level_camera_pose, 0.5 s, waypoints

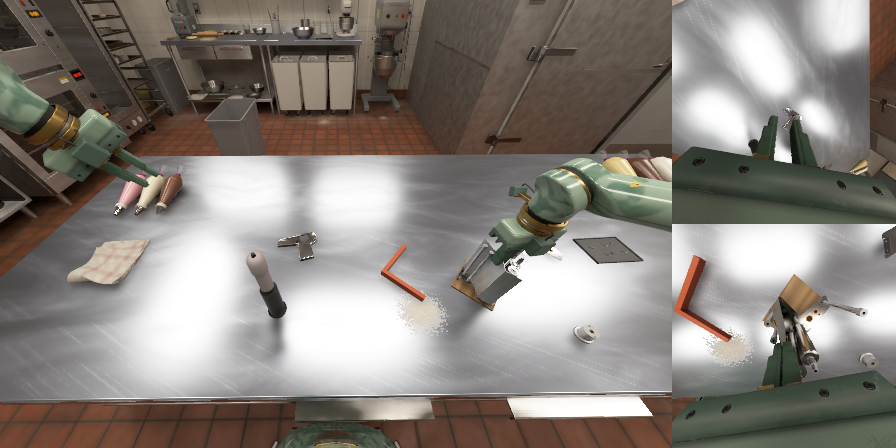R 378 430 299, -1 100 3, 99 0 15, 1. L -399 270 397, 32 88 34, 64 -47 61, 19. Base. Head 0 46. Camera 579, 0 72 69, 100 0 0
R595607325499600503599500515001 L400568349532588534564453561019 B500500500 E500500

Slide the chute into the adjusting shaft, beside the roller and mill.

R595608324499600502599501515000
